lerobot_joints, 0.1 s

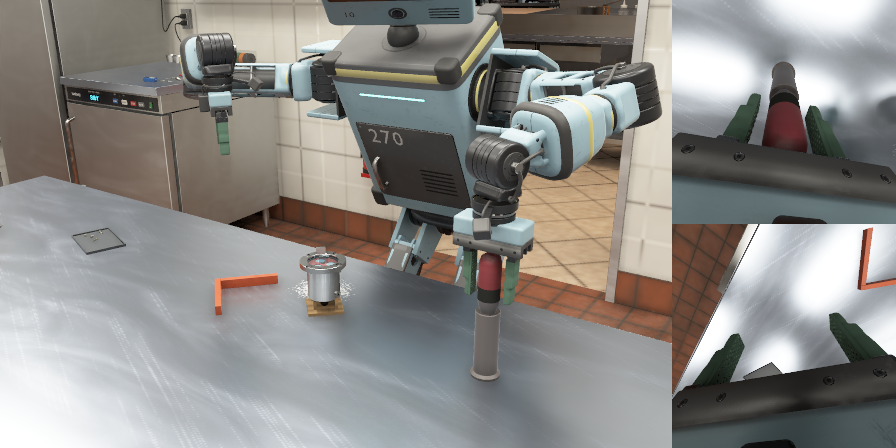R joints 115 65 -66 124 -78 108 -79, 399 -301 262, 0 0 -100, 64 77 0, 102. L joints 138 59 -120 86 101 -78 24, 542 434 149, 0 -1 -100, 2 -100 1, 54. Torso joints 392. Base. Camera 1466 872 630, -73 -59 -34, -62 79 -3
{"right_j1.pos": 114.9, "right_j2.pos": 64.7, "right_j3.pos": -65.5, "right_j4.pos": 124.4, "right_j5.pos": -78.4, "right_j6.pos": 108.4, "right_j7.pos": -78.8, "right_grip.pos": 92, "left_j1.pos": 137.8, "left_j2.pos": 59.4, "left_j3.pos": -120.0, "left_j4.pos": 86.0, "left_j5.pos": 101.4, "left_j6.pos": -78.2, "left_j7.pos": 23.9, "left_grip.pos": 49, "t1.pos": 392.0, "forward.pos": 0.0, "left.pos": 0.0, "turn_left.pos": 0.0}

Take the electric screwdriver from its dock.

{"right_j1.pos": 114.9, "right_j2.pos": 64.7, "right_j3.pos": -65.5, "right_j4.pos": 124.4, "right_j5.pos": -78.4, "right_j6.pos": 108.4, "right_j7.pos": -78.8, "right_grip.pos": 92, "left_j1.pos": 137.8, "left_j2.pos": 59.4, "left_j3.pos": -119.9, "left_j4.pos": 86.0, "left_j5.pos": 101.4, "left_j6.pos": -78.2, "left_j7.pos": 23.9, "left_grip.pos": 49, "t1.pos": 392.0, "forward.pos": 0.0, "left.pos": 0.0, "turn_left.pos": 0.0}
